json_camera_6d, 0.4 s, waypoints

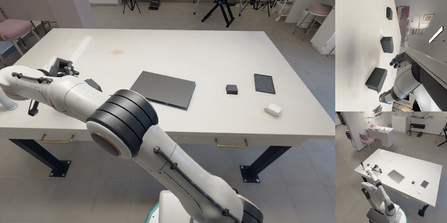R -404 -140 763, 53 -1 85, -72 -53 44, 115, tips 21 -2 176, 34 135 178, 9 135 178, -14 57 94, -31 56 84. Base. Head 0 50. Camera 592, 0 -64 -77
{"arm": {"position": [-0.404, -0.140, 0.763], "rotation": [-0.443, 0.848, 0.292, -0.723, -0.530, 0.443], "gripper": 0.115, "thumb": [0.021, -0.002, 0.176], "index": [0.034, 0.135, 0.178], "middle": [0.009, 0.135, 0.178], "ring": [-0.014, 0.057, 0.094], "little": [-0.031, 0.056, 0.084]}, "base": [0.000, 0.000, 0.000], "head": [0.000, 0.874]}

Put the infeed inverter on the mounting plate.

{"arm": {"position": [-0.398, -0.135, 0.778], "rotation": [-0.443, 0.848, 0.292, -0.724, -0.530, 0.441], "gripper": 0.115, "thumb": [0.021, -0.002, 0.176], "index": [0.033, 0.135, 0.178], "middle": [0.009, 0.135, 0.178], "ring": [-0.014, 0.057, 0.094], "little": [-0.031, 0.056, 0.084]}, "base": [0.000, 0.000, 0.000], "head": [0.001, 0.875]}
